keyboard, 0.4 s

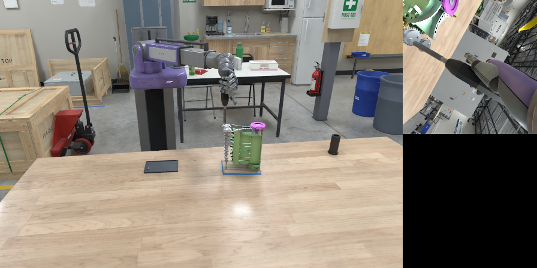R 62 313 1062, -65 29 -71, 75 7 -66, 0, tips 65 96 79, 21 44 88, 5 35 82, -11 32 77, -28 39 73. Base. Camera 659, -1 42 91, 100 1 0

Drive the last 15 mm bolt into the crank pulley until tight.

> r5
